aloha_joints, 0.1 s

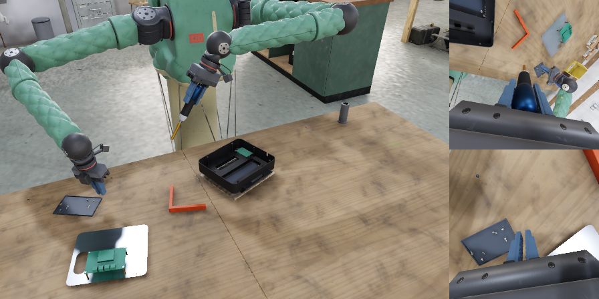R joints 63 82 -79 104 -89 74 -118, 629 -597 81, -5 15 -99, 67 74 8, 7. L joints 98 19 -92 111 -83 56 111, 621 -234 355, 0 -53 -85, 34 -80 50, 34. Torso joints 687. Camera 1693 -548 913, -76 31 -57, 39 92 -2
[1.715, 0.329, -1.605, 1.933, -1.457, 0.971, 1.946, 0.31, 1.092, 1.430, -1.386, 1.811, -1.552, 1.290, -2.059, 0.07, 0.687]

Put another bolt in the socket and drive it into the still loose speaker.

[1.715, 0.330, -1.604, 1.932, -1.456, 0.971, 1.942, 0.00, 1.069, 1.462, -1.392, 1.802, -1.657, 1.262, -2.125, 0.08, 0.687]
